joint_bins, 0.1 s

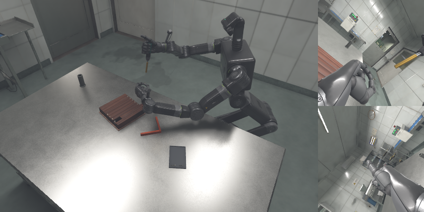R joints 83 4 -52 86 3 -35 145, 627 154 450, 24 94 24, 96 -27 10, 0, tips 65 95 80, 22 43 70, 5 42 70, -12 39 69, -29 46 72. L joints 57 16 -1 58 97 -77 12, 644 146 176, -26 -96 -7, -96 26 -7, 0, tips 18 -40 106, 20 -52 108, 7 -45 64, -10 -43 57, -22 -41 52. Torso joints 189. Base. Camera 476 1313 1059, 4 -73 -68, -100 -7 1

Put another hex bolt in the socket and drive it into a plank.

125 122 128 127 113 115 134 0 128 128 128 128 128 128 128 128 128 128 128 128 128 128 128 128 128 128 128 128 128 128 0 128 128 128 128 128 128 128 128 128 128 128 128 128 128 128 128 128 128 128
